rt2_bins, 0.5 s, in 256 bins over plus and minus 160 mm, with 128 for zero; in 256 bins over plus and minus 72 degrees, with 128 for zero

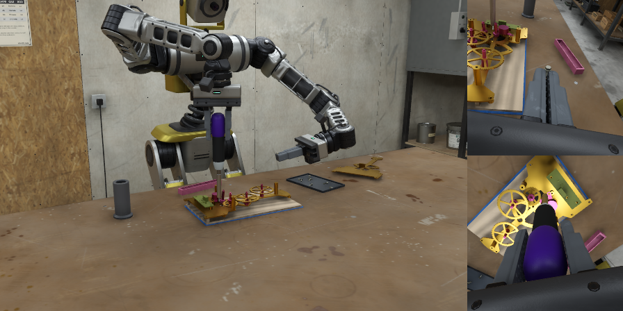R 540 -194 201, -1 1 -100, -50 -86 0, 35. L 456 45 96, -17 -96 -21, -99 17 0, 2. Base. Camera 1568 -702 450, -85 46 -25, 47 88 -1

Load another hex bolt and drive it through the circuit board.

0 128 128 123 128 128 128 198 128 128 128 128 128 128 248 128 128 128
